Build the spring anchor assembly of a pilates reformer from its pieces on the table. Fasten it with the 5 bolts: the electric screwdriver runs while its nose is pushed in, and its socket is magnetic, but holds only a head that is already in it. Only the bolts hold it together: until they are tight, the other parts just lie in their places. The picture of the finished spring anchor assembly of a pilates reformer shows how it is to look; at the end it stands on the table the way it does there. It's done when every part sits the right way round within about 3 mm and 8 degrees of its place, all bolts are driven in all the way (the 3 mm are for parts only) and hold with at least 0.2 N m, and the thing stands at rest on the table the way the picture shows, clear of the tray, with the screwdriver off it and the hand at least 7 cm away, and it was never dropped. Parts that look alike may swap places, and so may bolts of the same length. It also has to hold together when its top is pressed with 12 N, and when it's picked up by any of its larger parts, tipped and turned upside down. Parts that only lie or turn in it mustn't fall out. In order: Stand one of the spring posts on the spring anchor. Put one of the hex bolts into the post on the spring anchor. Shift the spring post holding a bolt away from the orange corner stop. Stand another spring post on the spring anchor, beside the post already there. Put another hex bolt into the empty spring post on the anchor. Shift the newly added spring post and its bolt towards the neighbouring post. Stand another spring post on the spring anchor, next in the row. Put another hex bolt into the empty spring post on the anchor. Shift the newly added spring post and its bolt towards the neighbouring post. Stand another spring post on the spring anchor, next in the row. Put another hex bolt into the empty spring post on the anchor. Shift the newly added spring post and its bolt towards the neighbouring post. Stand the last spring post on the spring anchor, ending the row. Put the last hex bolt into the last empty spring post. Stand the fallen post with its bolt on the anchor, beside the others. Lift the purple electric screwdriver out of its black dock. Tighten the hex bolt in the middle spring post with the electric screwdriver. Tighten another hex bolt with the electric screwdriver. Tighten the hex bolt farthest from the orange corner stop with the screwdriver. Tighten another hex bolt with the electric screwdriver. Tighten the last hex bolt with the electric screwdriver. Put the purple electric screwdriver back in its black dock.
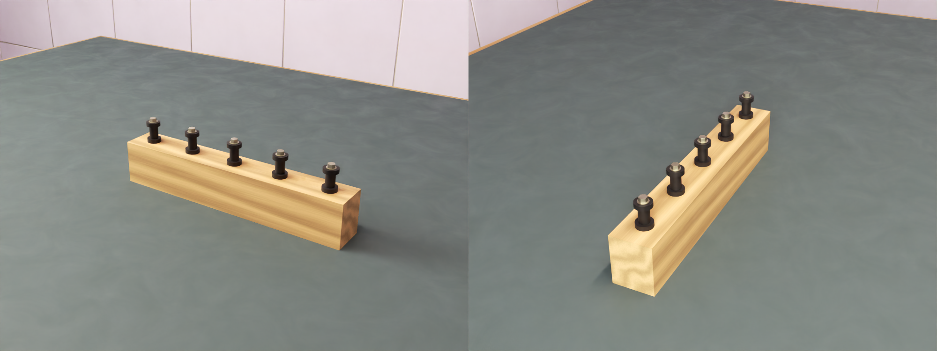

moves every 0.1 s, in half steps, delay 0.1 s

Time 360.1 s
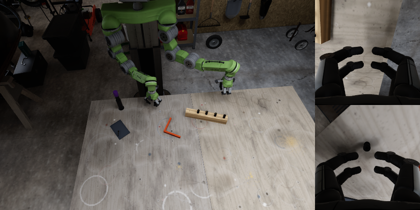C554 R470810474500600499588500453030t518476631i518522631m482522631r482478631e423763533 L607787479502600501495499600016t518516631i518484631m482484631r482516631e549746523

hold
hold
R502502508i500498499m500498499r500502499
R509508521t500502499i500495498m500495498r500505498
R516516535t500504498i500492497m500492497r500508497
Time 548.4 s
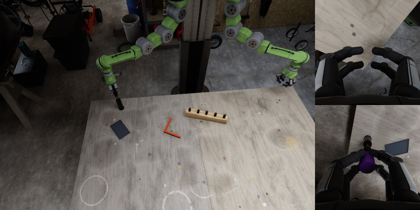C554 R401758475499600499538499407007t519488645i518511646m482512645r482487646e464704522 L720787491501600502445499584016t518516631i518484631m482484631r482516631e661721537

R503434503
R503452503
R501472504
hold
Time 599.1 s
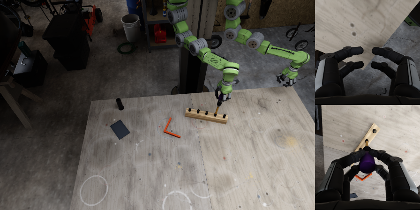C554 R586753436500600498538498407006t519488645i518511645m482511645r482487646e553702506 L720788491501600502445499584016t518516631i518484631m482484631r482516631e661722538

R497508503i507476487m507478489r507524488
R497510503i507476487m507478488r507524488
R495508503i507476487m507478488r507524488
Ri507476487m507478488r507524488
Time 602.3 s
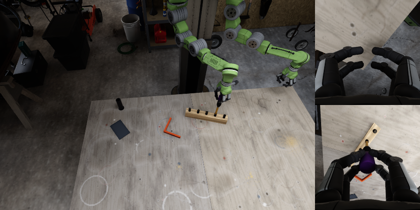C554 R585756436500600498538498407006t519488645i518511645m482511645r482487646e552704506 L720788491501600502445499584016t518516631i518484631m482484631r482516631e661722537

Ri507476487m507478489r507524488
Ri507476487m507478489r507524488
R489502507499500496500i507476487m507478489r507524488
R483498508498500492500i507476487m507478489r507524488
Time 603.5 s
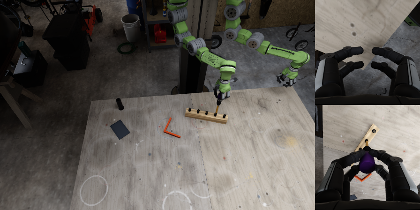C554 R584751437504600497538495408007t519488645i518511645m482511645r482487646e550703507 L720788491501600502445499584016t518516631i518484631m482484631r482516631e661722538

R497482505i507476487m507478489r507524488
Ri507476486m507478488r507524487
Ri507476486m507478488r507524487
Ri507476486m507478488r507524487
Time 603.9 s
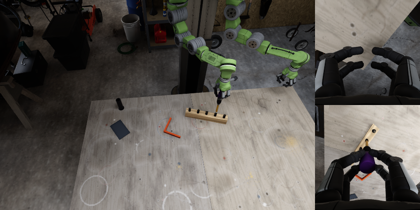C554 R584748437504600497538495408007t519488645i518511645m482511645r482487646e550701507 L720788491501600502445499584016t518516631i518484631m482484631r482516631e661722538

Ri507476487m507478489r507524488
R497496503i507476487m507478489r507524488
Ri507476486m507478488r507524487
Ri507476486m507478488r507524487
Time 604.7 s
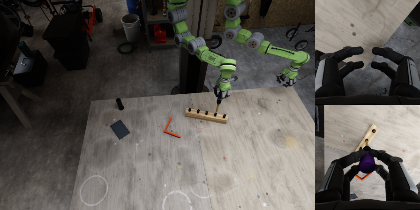C554 R584748437504600497538495408007t519488645i518511645m482511645r482487646e550701507 L720788491501600502445499584016t518516631i518484631m482484631r482516631e661722538

Ri507476486m507478488r507524487
Ri507476486m507478488r507524487
Ri507476487m507478489r507524488
Ri507476487m507478489r507524488
Ri507476486m507478488r507524487
Ri507476486m507478488r507524487
Ri507476486m507478488r507524487
Ri507476487m507478489r507524488
Ri507476487m507478489r507524488
Ri507476486m507478488r507524487
Ri507476486m507478488r507524487
Ri507476486m507478488r507524487
Ri507476487m507478489r507524488
Ri507476487m507478489r507524488
Ri507476486m507478488r507524487
Ri507476486m507478488r507524487
Ri507476486m507478488r507524487
Ri507476487m507478489r507524488
Ri507476487m507478489r507524488
Ri507476486m507478488r507524487
Ri507476486m507478488r507524487
Ri507476486m507478488r507524487
Ri507476487m507478489r507524488
Ri507476487m507478489r507524488
Rt498514493i507476486m507478488r507524487
Ri507476486m507478488r507524487
Ri507476486m507478488r507524487
Ri507476487m507478489r507524488
Ri507476487m507478489r507524488
Ri507476487m507478489r507524488
Ri507476486m507478488r507524487
Ri507476486m507478488r507524487
Ri507476487m507478489r507524488
Ri507476487m507478489r507524488
Ri507476487m507478489r507524488
Ri507476486m507478488r507524487
Ri507476486m507478488r507524487
Ri507476487m507478489r507524488
Ri507476487m507478489r507524488
Ri507476487m507478489r507524488
Ri507476486m507478488r507524487
Ri507476486m507478488r507524487
Ri507476487m507478489r507524488
Ri507476487m507478489r507524488
Ri507476486m507478488r507524487
Ri507476486m507478488r507524487
Ri507476486m507478488r507524487
Ri507476487m507478489r507524488
Ri507476487m507478489r507524488
Ri507476486m507478488r507524487
Ri507476486m507478488r507524487
Ri507476486m507478488r507524487
Ri507476487m507478489r507524488
Ri507476487m507478489r507524488
Ri507476486m507478488r507524487
Ri507476486m507478488r507524487
Ri507476486m507478488r507524487
Ri507476487m507478489r507524488
Ri507476487m507478489r507524488
Ri507476486m507478488r507524487
Ri507476486m507478488r507524487
Ri507476486m507478488r507524487
Ri507476487m507478489r507524488
Ri507476487m507478489r507524488
Ri507476486m507478488r507524487
Ri507476486m507478488r507524487
Ri507476486m507478488r507524487
R506496501i507476486m507478488r507524487
R525494492500500502500i507476486m507478488r507524487
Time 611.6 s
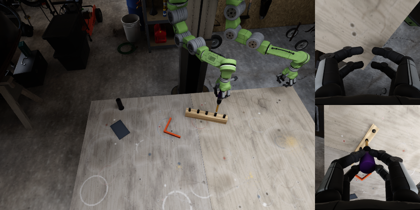C554 R584748437504600497538495408006t519488645i518511645m482511645r482487646e550701507 L720788491501600502445499584016t518516631i518484631m482484631r482516631e661722538

R548492485501500504500i507476486m507478488r507524487e538478469
R567494479501500504500i507476487m507478489r507524488
R569500480501500504500i507476487m507478489r507524488e553472463
R552504486i507476486m507478488r507524487 Le502492498
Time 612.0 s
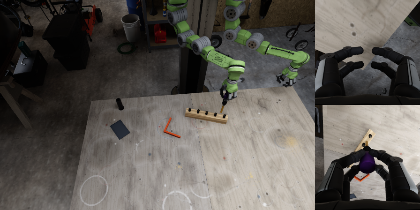C554 R595748433501600498538498407006t519488645i518511645m482511645r482487646e556697502 L720788491501600502445499584016t518516631i518484631m482484631r482516631e661723538

R530510495498500502500i507476486m507478488r507524487
R510502500i507476486m507478488r507524487
Ri507476487m507478489r507524488
Ri507476487m507478489r507524488
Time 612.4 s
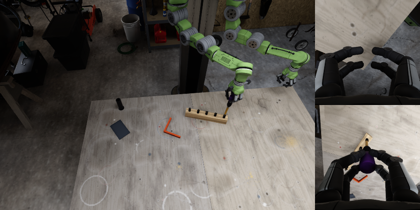C554 R601750431499600498538499407006t519488645i518511645m482511645r482487646e562693499 L720788491501600502446499584016t518516631i518484631m482484631r482516631e661722538

Ri507476486m507478488r507524487
Ri507476486m507478488r507524487
R497498505i507476486m507478488r507524487
Ri507476487m507478489r507524488
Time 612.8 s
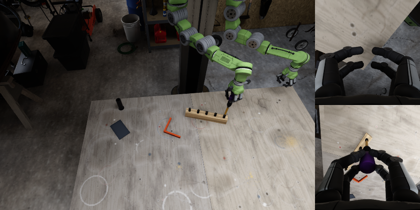C554 R601750431500600498538498407006t519488645i518511645m482511645r482487646e562694499 L720788491501600502445499584016t518516631i518484631m482484631r482516631e661722538

Ri507476487m507478489r507524488
Ri507476487m507478488r507524487
Ri507476487m507478488r507524487
Ri507476487m507478488r507524488
Ri507476487m507478488r507524488
Ri507476486m507478488r507524487
Ri507476487m507478488r507524487
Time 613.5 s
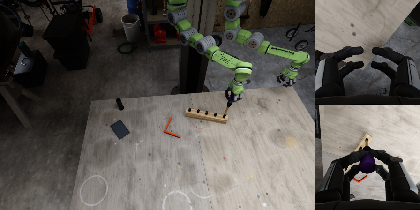C554 R600750431500600498538498407006t519488645i518511645m482511645r482487646e562694499 L720788491501600502445499584016t518516631i518484631m482484631r482516631e661722538

Ri507476487m507478488r507524487
Ri507476487m507478488r507524488
Ri507476487m507478488r507524488
Ri507476487m507478488r507524487
Ri507476487m507478488r507524487
Ri507476487m507478488r507524487
Rt498513494i507476487m507478488r507524488
Ri507476487m507478488r507524488
Ri507476487m507478488r507524487
Ri507476487m507478488r507524487
Ri507476486m507478488r507524487
Ri507476486m507478488r507524487
Ri507476486m507478488r507524487
Ri507476487m507478488r507524487
Ri507476487m507478488r507524487
Ri507476487m507478488r507524487
Ri507476486m507478488r507524487
Ri507476486m507478488r507524487
Ri507476487m507478488r507524487
Ri507476487m507478488r507524487
Ri507476487m507478488r507524487
Ri507476487m507478488r507524487
Ri507476487m507478488r507524487
Ri507476487m507478488r507524487
Ri507476487m508478488r507524487
Ri507476487m508478488r507524487
R498498502i507476487m508478488r507524487
R498502502i507476487m508478488r507524487
R500502502i507476487m508478488r507524487e503506495
R499500504i507476487m508478488r507524487
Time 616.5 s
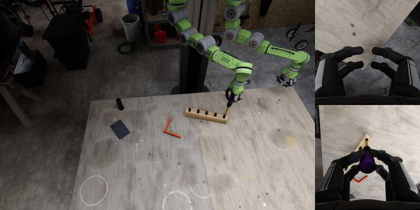C554 R601750431500600498538498408006t519488645i518511645m482511645r482487646e562694499 L720788491501600502445499584016t518516631i518484631m482484631r482516631e661722538

Ri507476487m508478488r508524487
Ri507476487m508478488r508524487
Ri507476487m508478488r508524487
Ri507476487m508478488r508524487
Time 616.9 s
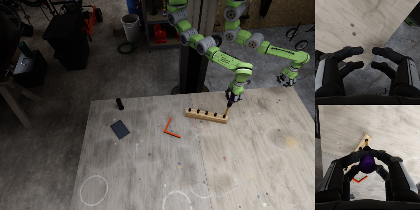C554 R601751431500600498538498407006t519488645i518511645m482511645r482487646e562695499 L720788491501600502445499584016t518516631i518484631m482484631r482516631e661723538

Ri507476487m508478488r508524487
Ri507476487m508478488r508524487
Ri507476487m508478488r508524487
Ri507476487m508478488r508524487
Ri507476487m508478488r508524487
Ri507476487m508478488r508524487
Ri507476487m508478488r508524487
Ri507476487m508478488r508524487
Ri507476487m508478488r508524487
Ri507476487m508478488r508524487
Ri507476487m508478488r508524487
Ri507476487m508478488r508524487
Ri507476487m508478488r508524487
Ri507476487m508478488r508524487
Ri507476487m508478488r508524487
Ri507476487m508478488r508524487
Ri507476487m508478488r508524487
Ri507476487m508478488r508524487
Ri507476487m508478488r508524487
Ri507476487m508478488r508524487
Ri507476487m508478488r508524487
Ri507476487m508478488r508524487
Ri507476487m508478488r508524487
Ri507476487m508478488r508524487
Ri507476487m508478488r508524487
Ri507476487m508478488r508524487
Ri507476487m508478488r508524487
Ri507476487m508478488r508524487
Ri507476487m508478488r508524487
Ri507476487m508478488r508524487
Ri507476487m508478488r508524487
Ri507476487m508478488r508524487
Ri507476487m508478488r508524487
Ri507476487m508478488r508524487
Ri507476487m508478488r508524487
Ri507476487m508478488r508524487
R497500505i507476487m508478488r508524487
R497504505i507476487m508478488r508524487
R497508505i507476487m508478488r508524487
R497508505i507476487m508478488r508524487
R497508505i507476487m508478488r508524487
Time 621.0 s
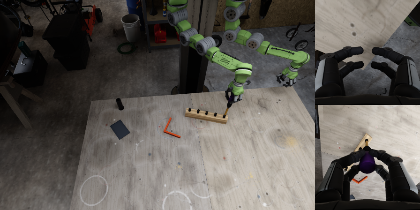C554 R601752431500600498538498407006t519488645i518511645m482511645r482487646e562696499 L720788491501600502445499584016t518516631i518484631m482484631r482516631e661723538

R497508505i508476487m508478488r508524488
Ri508476487m508478488r508524488
R497508503i508476487m508478488r508524488
Ri508476487m508478488r508524488
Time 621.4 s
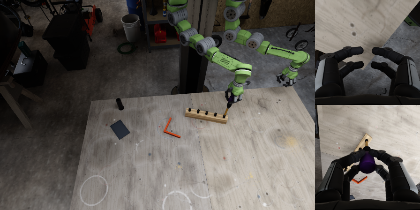C554 R601753432500600497538498408006t519488645i518511645m482511645r482487646e563696499 L720788491501600502445499584016t518516631i518484631m482484631r482516631e661723538

Ri508476487m508478488r508524488
Ri508476487m508478488r508524488
Ri508476487m508478488r508524488
Ri508476487m508478488r508524488
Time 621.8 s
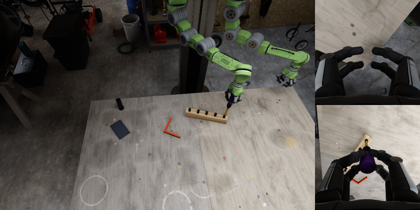C554 R601753431500600498538498408006t519488645i518511645m482511645r482487646e563697499 L720788491501600502445499584016t518516631i518484631m482484631r482516631e661723538

Ri508476487m508478488r508524488
Ri508476487m508478488r508524488
Ri508476487m508478488r508524488
R497502505i508476487m508478488r508524488
Ri508476487m508478488r508524488
R497504507i508476487m508478488r508524488
R497506507i508476486m508478488r508524487
R497508505i508476486m508478488r508524487
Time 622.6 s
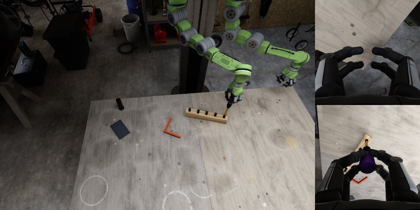C554 R601754432500600498538498408006t519488645i518511645m482511645r482487646e562697499 L720788491501600502445499584016t518516631i518484631m482484631r482516631e661723538

R497510505i508476487m508478489r508524488
Ri508476487m508478489r508524488
Ri508476487m508478489r508524488
R495508503i508476487m508478489r508524488
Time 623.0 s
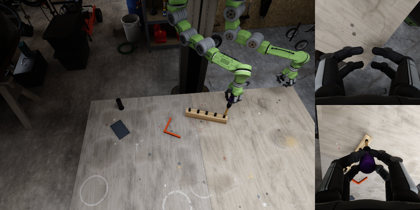C554 R601754432500600497538498408006t519488645i518511645m482511645r482487646e563698499 L720788491501600502445499584016t518516631i518484631m482484631r482516631e661723538

Ri508476487m508478489r508524488
R495508505i508476487m508478489r508524488
Ri508476487m508478489r508524488
R497508505i508476487m508478489r508524488
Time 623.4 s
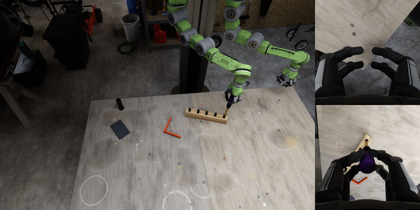C554 R601754432500600497538497408006t519488645i518511645m482511645r482487646e562698499 L720788491501600502445499584016t518516631i518484631m482484631r482516631e661723538

Ri508476487m508478489r508524488
Ri508476487m508478489r508524488
R497508505i508476487m508478489r508524488
Ri508476487m508478489r508524488
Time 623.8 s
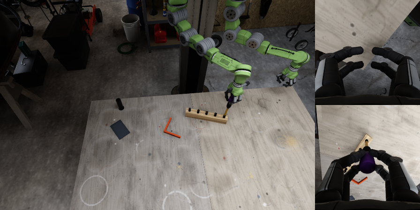C554 R601755432500600497538498408006t519488645i518511645m482511645r482487646e562698499 L720788491501600502445499584016t518516631i518484631m482484631r482516631e661723538

R495510505i508476487m508478489r508524488
Ri508476487m508478489r508524488
Ri508476487m508478489r508524488
R497508503i508476487m508478489r508524488
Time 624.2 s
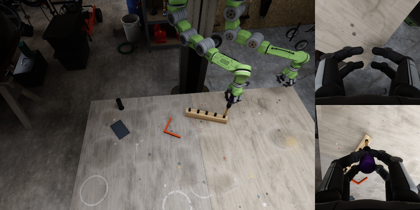C554 R601755432500600497538497408006t519488645i518511645m482511645r482487646e562698499 L720788491501600502445499584016t518516631i518484631m482484631r482516631e661723538

R497510503i508476487m508478489r508524488
Ri508476487m508478489r508524488
Ri508476487m508478489r508524488
R497508505i508476487m508478489r508524488
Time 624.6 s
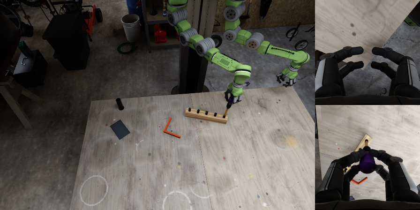C554 R601755432500600497538498408006t519488645i518511645m482511645r482487646e562698499 L720788491501600502445499584016t518516631i518484631m482484631r482516631e661723538

Ri508476487m508478489r508524488
R497510505i508476487m508478489r508524488
Ri508476487m508478489r508524488
Ri508476487m508478489r508524488
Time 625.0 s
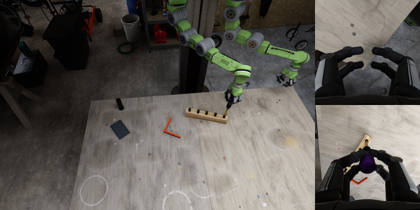C554 R601756432500600497538498408006t519488645i518511645m482511645r482487646e563698499 L720788491501600502445499584016t518516631i518484631m482484631r482516631e661723538

R495508503i508476487m508478489r508524488
Ri508476487m508478489r508524488
Ri508476487m508478489r508524488
R497508505i508476487m508478489r508524488
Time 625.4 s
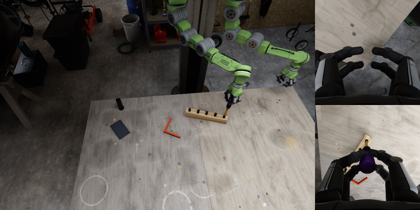C554 R601756432500600497538498408006t519488645i518511645m482511645r482487646e562698499 L720788491501600502445499584016t518516631i518484631m482484631r482516631e661723538

Ri508476487m508478489r508524488
R497508505502502500500i508476487m508478489r508524488
Ri508476487m508478489r508524488
Ri508476487m508478489r508524488
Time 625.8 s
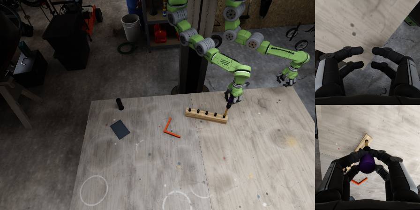C554 R601756432500600498538498407007t519488645i518511645m482511645r482487646e562698499 L720788491501600502445499584016t518516631i518484631m482484631r482516631e661723538

Ri508476487m508478489r508524488
R495506505500500498500i508476487m508478489r508524488
R490502509497500495500i508476487m508478489r508524488
R484498512496500493500i508476487m508478489r508524488
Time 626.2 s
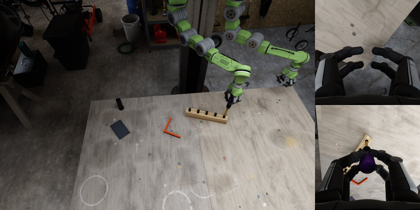C554 R601756432501600497538497407007t519488645i518511645m482511645r482487646e562699499 L720788491501600502445499584016t518516631i518484631m482484631r482516631e661723538

Ri508476487m508478489r508524488
R493496506i508476487m508478489r508524488
R497480505i508476487m508478489r508524488
R499466504i508476487m508478489r508524488
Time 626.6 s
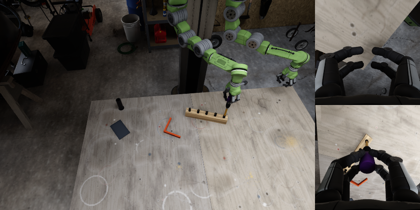C554 R599755433504600496538495408007t519488645i518511645m482511645r482487646e560702502 L720788491501600502445499584016t518516631i518484631m482484631r482516631e661723538

R500466502i508476486m508478488r508524487
R499482504i508476486m508478488r508524487
R495484503i508476486m508478488r508524487
R494480501i508476486m508478488r508524487
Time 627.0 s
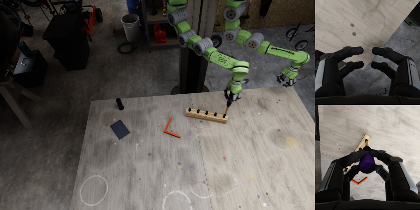C554 R600750433504600496538495407007t519488645i518511645m482511645r482487646e560699502 L720788491501600502445499584016t518516631i518484631m482484631r482516631e661723538

R496484501i508476486m508478488r508524487
Ri508476486m508478488r508524487
Ri508476486m508478488r508524487
Ri508476486m508478488r508524487
Ri508476486m508478488r508524487
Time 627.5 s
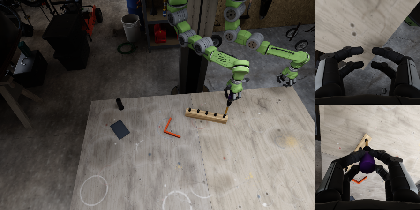C554 R599748433504600496538495407007t519488645i518511645m482511645r482487646e560697501 L720788491501600502445499584016t518516631i518484631m482484631r482516631e661723538

Ri508476486m508478488r508524487
Ri508476486m508478488r508524487
Ri508476486m508478488r508524487
Ri508476486m508478488r508524487
Ri508476486m508478488r508524487
Ri508476486m508478488r508524487
Ri508476486m508478488r508524487
Ri508476486m508478488r508524487
Ri508476486m508478488r508524487
Ri508476486m508478488r508524487
Ri508476486m508478488r508524487
Ri508476486m508478488r508524487
Ri508476486m508478488r508524487
Ri508476487m508478489r508524488
Ri508476487m508478489r508524488
Ri508476486m508478488r508524487
Rt498514493i508476486m508478488r508524487
Ri508476486m508478488r508524487
Ri508476487m508478489r508524488
Ri508476487m508478489r508524488
Ri508476487m508478489r508524488
Ri508476486m508478488r508524487
Ri508476486m508478488r508524487
Ri508476486m508478488r508524487
Ri508476487m508478489r508524488
Ri508476487m508478489r508524488
Ri508476486m508478488r508524487
Ri508476487m508478488r508524488
Ri508476486m508478488r508524487
Ri508476486m508478488r508524487
Ri508476487m508478489r508524488
Ri508476487m508478489r508524488
Ri508476487m508478488r508524488
Ri508476487m508478488r508524488
Ri508476487m508478488r508524488
Ri508476486m508478488r508524487
Ri508476487m508478488r508524488
Ri508476487m508478488r508524488
Ri508476487m508478488r508524488
Ri508476487m508478488r508524488
Ri508476487m508478488r508524488
Ri508476487m508478488r508524488
Ri508476487m508478488r508524488 B496496500
Rt498514494i508476487m508478488r508524488 B487486499
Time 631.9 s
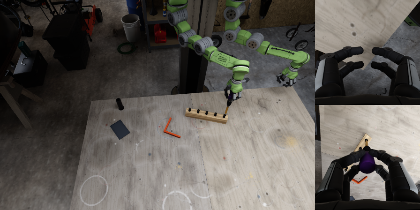C554 R599748433504600496538495407007t519488645i518511645m482511645r482487646e560697501 L720788491501600502445499584016t518516631i518484631m482484631r482516631e661723538

Ri508476487m508478488r508524488 B475474499
Ri508476487m508478488r508524488 B466465499
Ri508476486m508478488r508524487 B463462499
Ri508476486m508478488r508524487 B465464498
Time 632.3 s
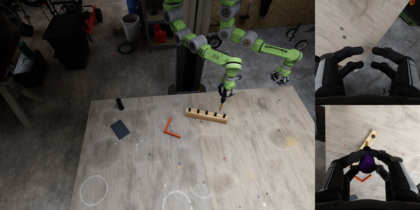C554 R588749442503600496537495407007t519488645i518511645m482511645r482487646e550698510 L709788500501600502446499584016t518516631i518484631m482484631r482516631e651723546

Ri508476486m508478488r508524487 B473471498
Ri508476486m508478488r508524487 B484483499
Ri508476486m508478488r508524487
Ri508476486m508478488r508524487
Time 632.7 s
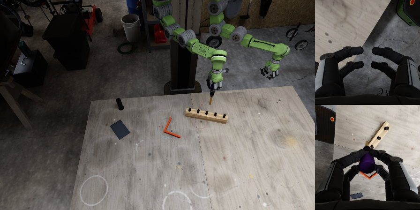C554 R575747454504600495537494407007t519488645i518511645m482511645r482487646e538697520 L696786511502600501446500584016t518516631i518484631m482484631r482516631e639723556

Ri508476486m508478488r508524487
Ri508476486m508478488r508524487
Ri508476486m508478488r508524487
Ri508476486m508478488r508524487
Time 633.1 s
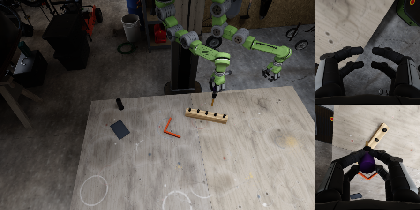C554 R578749451503600496537495407007t519488645i518511645m482511645r482487646e538697520 L699789508501600502446499584016t518516631i518484631m482484631r482516631e639723556

Ri508476486m508478488r508524487
Ri508476486m508478488r508524487
Ri508476486m508478488r508524487
Ri508476486m508478488r508524487
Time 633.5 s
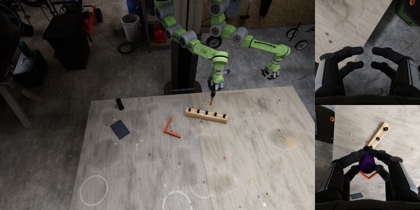C554 R577748452504600496537495407007t519488645i518511645m482511645r482487646e538697521 L698787509501600502446499584016t518516631i518484631m482484631r482516631e639723556

Ri508476486m508478488r508524487
Ri508476486m508478488r508524487
R489494505i508476486m508478488r508524487
R473494498500500500500i508476486m508478488r508524487
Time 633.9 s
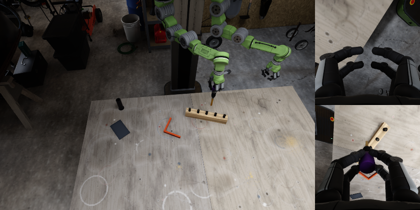C554 R577748452504600496537495407007t519488645i518511645m482511645r482487646e538697521 L698788509501600502446499584016t518516631i518484631m482484631r482516631e639723557

R457494489500500502500i508476486m508478488r508524487
R439494483501500504500i508476486m508478488r508524487
R428494481501500504500i508476486m508478488r508524487
R424496480501500504500i508476486m508478488r508524487
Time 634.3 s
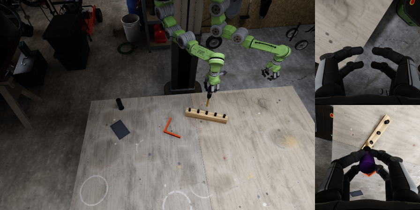C554 R568748449502600496537496407007t519488645i518511645m482511645r482487646e534697520 L698788509501600502446499584016t518516631i518484631m482484631r482516631e639723556

R433502484i508476486m508478488r508524487
R454510488500500502500i508476486m508478488r508524487
R474514494500500502500i508476486m508478488r508524487
R489508498i508476487m508478488r508524488
